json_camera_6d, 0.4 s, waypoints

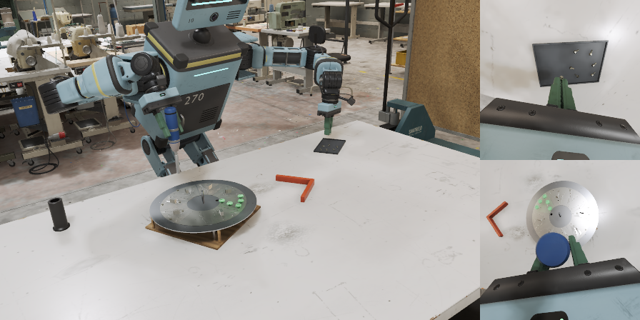R -195 -84 1249, 39 92 -1, -74 31 -60, 34. L 355 -114 1729, -1 95 32, -64 24 -73, 2. Base. Camera 645, -6 -92 -39
{"right": {"position": [-0.195, -0.084, 1.249], "rotation": [0.551, -0.238, -0.800, -0.739, 0.307, -0.600], "gripper": 0.034}, "left": {"position": [0.355, -0.114, 1.729], "rotation": [0.768, 0.214, -0.604, -0.641, 0.243, -0.728], "gripper": 0.002}, "base": [0.000, 0.000, 0.000]}

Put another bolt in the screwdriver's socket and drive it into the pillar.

{"right": {"position": [-0.130, -0.136, 1.277], "rotation": [0.551, -0.238, -0.800, -0.740, 0.304, -0.600], "gripper": 0.000}, "left": {"position": [0.293, -0.107, 1.662], "rotation": [0.370, 0.173, -0.913, -0.887, -0.227, -0.402], "gripper": 0.000}, "base": [0.000, 0.000, 0.000]}
